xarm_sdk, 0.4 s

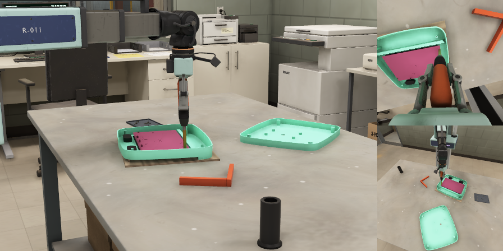R 671 178 168, -1 0 -100, -36 -93 1, 30. Base. Camera 56 -1239 473, 40 89 -23, 91 -41 -1
arm.set_servo_cartesian([670.6, 177.6, 167.8, 179.6, 0.6, -20.9])
arm.set_gripper_position(263)
base.move(0.0, 0.0, 0.0)

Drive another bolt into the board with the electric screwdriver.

arm.set_servo_cartesian([672.5, 176.8, 157.9, 179.1, 1.4, -20.9])
arm.set_gripper_position(181)
base.move(0.0, 0.1, 0.0)
